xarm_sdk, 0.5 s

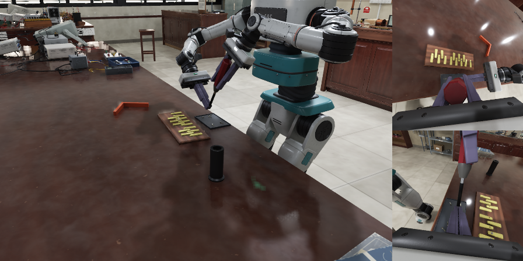R 402 -26 69, -6 78 -63, 100 8 0, 1. L 404 50 187, 35 -42 -83, 8 -88 48, 33. Base. Camera 973 1037 489, -40 -82 -40, -90 44 0
right.set_servo_cartesian([402.2, -26.1, 69.0, 179.8, -51.2, 94.8])
right.set_gripper_position(4)
left.set_servo_cartesian([404.1, 50.2, 186.8, 150.3, -16.1, 14.1])
left.set_gripper_position(222)
base.move(0.0, 0.0, 0.0)

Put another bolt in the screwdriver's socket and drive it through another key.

right.set_servo_cartesian([402.0, -25.6, 69.7, 179.8, -51.3, 94.9])
right.set_gripper_position(97)
left.set_servo_cartesian([403.9, 49.6, 187.5, 150.2, -16.1, 14.0])
left.set_gripper_position(0)
base.move(0.0, 0.1, 0.0)
